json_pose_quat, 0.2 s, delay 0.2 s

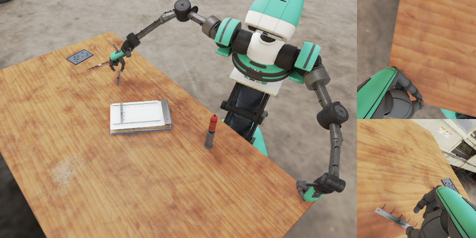R 336 -750 63, 0 0 -100, 50 -87 0, 17, tips 15 24 124, 15 69 126, 6 43 74, -10 40 66, -21 39 59. L 539 387 48, -70 -44 -56, -47 -30 83, 0, tips 15 -41 124, 16 -53 125, 6 -44 70, -10 -41 62, -21 -40 57. Base. Camera 1365 166 1115, -61 -29 -74, -48 87 6
{"right": {"position": [0.336, -0.750, 0.063], "rotation": [0.000, 0.966, 0.259, 0.000], "gripper": 0.017, "thumb": [0.015, 0.024, 0.124], "index": [0.015, 0.069, 0.126], "middle": [0.006, 0.043, 0.074], "ring": [-0.010, 0.040, 0.066], "little": [-0.021, 0.039, 0.059]}, "left": {"position": [0.539, 0.387, 0.048], "rotation": [0.412, 0.773, -0.426, -0.226], "gripper": 0.000, "thumb": [0.015, -0.041, 0.124], "index": [0.016, -0.053, 0.125], "middle": [0.006, -0.044, 0.070], "ring": [-0.010, -0.041, 0.062], "little": [-0.021, -0.040, 0.057]}, "base": [0.000, 0.000, 0.000]}

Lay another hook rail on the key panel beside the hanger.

{"right": {"position": [0.338, -0.751, 0.034], "rotation": [-0.002, 0.966, 0.259, -0.004], "thumb": [0.015, 0.024, 0.125]}, "left": {"thumb": [0.016, -0.042, 0.123], "index": [0.016, -0.051, 0.124]}}
